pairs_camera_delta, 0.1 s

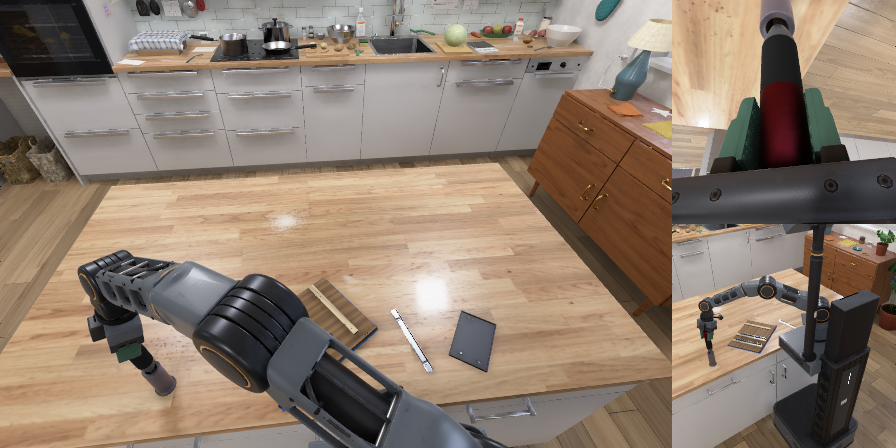R -414 239 648, -21 81 55, 58 55 -59, 34. Base. Camera 829, 0 -73 -68

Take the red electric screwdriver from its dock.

position x=+1 y=-26 z=-26 rotation rx=+0.1 ry=-0.2 rz=+0.1 grip=-33 | base forward=+0 left=+0 turn_left=+0.0
